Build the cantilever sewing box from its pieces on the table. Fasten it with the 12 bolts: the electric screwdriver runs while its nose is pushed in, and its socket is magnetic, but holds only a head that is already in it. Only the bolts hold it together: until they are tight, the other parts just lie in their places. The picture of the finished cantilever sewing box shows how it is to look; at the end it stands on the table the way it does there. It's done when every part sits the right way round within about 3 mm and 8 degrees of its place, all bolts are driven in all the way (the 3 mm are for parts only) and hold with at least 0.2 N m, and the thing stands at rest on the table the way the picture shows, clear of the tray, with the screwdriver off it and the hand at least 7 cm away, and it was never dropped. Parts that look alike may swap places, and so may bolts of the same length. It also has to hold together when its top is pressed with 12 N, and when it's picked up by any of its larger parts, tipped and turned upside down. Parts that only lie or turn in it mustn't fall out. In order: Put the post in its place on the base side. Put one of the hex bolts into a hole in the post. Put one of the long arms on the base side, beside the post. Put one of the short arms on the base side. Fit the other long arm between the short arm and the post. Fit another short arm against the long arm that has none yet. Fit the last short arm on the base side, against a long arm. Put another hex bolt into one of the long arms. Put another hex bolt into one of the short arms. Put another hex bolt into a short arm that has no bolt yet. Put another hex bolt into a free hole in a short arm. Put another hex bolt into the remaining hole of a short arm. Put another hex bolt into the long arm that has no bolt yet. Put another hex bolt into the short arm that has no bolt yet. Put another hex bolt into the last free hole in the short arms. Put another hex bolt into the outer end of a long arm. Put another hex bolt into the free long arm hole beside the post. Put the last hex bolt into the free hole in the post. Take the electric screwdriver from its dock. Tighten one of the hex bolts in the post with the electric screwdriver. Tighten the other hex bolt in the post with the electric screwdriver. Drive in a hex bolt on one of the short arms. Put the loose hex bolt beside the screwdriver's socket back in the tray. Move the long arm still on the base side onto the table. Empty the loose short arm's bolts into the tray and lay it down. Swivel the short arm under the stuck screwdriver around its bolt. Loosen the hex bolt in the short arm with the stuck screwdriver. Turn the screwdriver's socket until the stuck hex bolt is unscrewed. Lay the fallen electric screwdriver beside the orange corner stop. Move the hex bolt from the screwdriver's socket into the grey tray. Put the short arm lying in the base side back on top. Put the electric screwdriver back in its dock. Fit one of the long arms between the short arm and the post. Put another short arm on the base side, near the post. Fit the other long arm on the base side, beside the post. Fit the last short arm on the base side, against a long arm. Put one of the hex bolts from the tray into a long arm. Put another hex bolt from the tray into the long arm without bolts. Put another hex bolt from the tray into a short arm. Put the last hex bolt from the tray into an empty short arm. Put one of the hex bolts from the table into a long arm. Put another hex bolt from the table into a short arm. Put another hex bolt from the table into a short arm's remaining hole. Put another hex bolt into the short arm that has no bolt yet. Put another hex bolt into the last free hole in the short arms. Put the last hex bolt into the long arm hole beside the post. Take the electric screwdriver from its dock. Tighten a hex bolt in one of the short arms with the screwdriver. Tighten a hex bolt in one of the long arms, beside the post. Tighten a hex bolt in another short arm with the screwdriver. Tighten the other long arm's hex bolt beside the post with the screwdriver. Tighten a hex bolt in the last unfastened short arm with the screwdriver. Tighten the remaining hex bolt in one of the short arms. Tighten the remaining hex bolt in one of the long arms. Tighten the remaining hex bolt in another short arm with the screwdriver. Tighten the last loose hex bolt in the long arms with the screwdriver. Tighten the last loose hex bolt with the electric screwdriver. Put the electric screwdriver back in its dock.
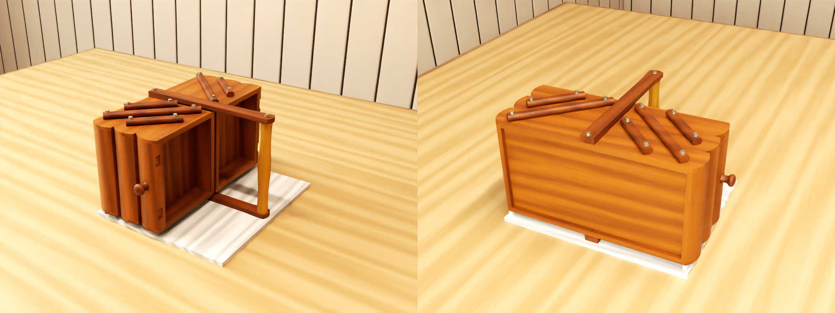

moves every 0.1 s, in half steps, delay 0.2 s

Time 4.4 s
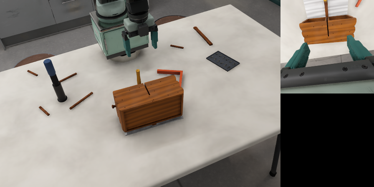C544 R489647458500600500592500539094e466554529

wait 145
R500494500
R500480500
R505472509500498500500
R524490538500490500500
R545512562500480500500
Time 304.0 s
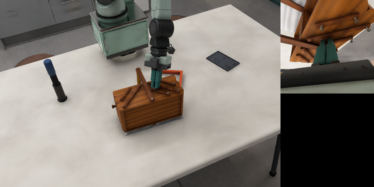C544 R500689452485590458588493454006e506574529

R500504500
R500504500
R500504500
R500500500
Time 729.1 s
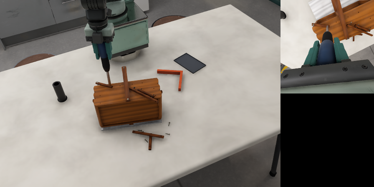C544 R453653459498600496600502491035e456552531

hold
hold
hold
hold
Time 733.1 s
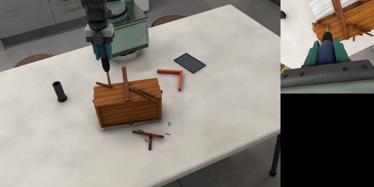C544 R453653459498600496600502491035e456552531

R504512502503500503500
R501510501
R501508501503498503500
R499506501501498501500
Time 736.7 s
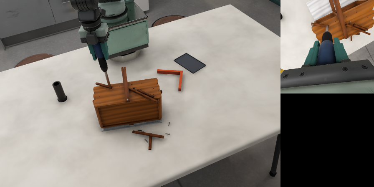C544 R451653459506600496599494491034e453552531

hold
hold
hold
hold
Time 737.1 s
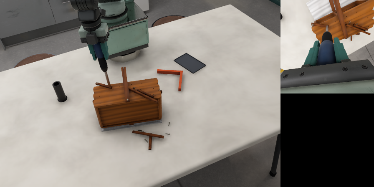C544 R451653459506600496599494491034e453552531

hold
hold
hold
hold
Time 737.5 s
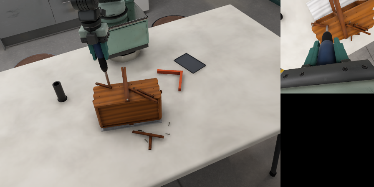C544 R450653459506600496599494491034e453552531

hold
hold
hold
hold
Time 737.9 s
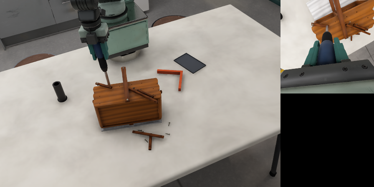C544 R450653459506600496599494491034e453552531

hold
R500496500
R499494501
hold
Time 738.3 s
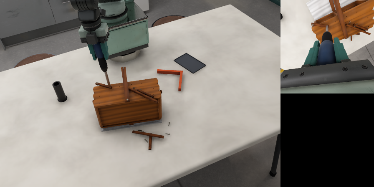C544 R450653459506600496599494491034e453552531

R497494500
R499492499
hold
hold
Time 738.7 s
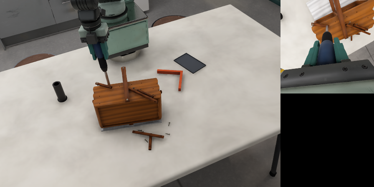C544 R450653459506600496599494491034e453552531

R499494501
hold
hold
hold
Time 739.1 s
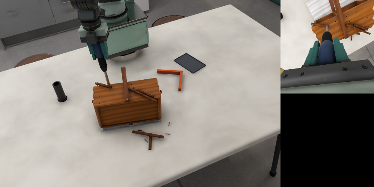C544 R450652459505600496599494491034e453552531

hold
hold
hold
hold
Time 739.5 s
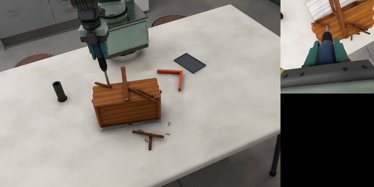C544 R450652459505600496599494491034e453552531

hold
hold
R500498500
R500496500
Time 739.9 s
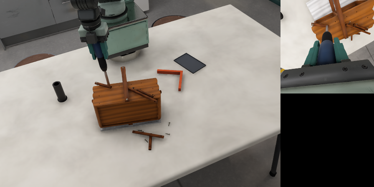C544 R450652459505600496599495491034e453552531

hold
hold
hold
hold
